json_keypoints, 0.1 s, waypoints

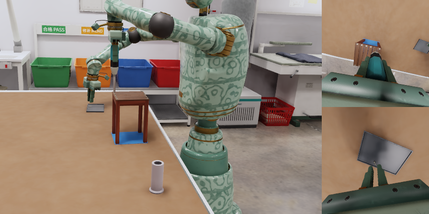R 588 -318 50, 9 -8 -99, -50 86 -12, 12. L 492 120 355, 0 0 -100, 2 -100 0, 34. Base. Camera 621 1620 588, -21 -94 -28, -98 21 5
{"right": {"points": [576.5, -307.9, 169.0, 595.9, -331.6, 51.9, 579.6, -303.9, 48.1]}, "left": {"points": [492.8, 120.0, 474.7, 492.9, 93.1, 354.7, 491.7, 147.0, 354.7]}, "base": [0.0, 0.0, 0.000]}

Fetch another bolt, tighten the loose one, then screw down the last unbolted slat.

{"right": {"points": [576.3, -307.4, 169.0, 595.9, -331.1, 51.8, 579.5, -303.4, 48.0]}, "left": {"points": [493.0, 120.4, 471.4, 493.0, 110.2, 351.4, 492.7, 130.2, 351.3]}, "base": [0.0, 0.1, 0.000]}
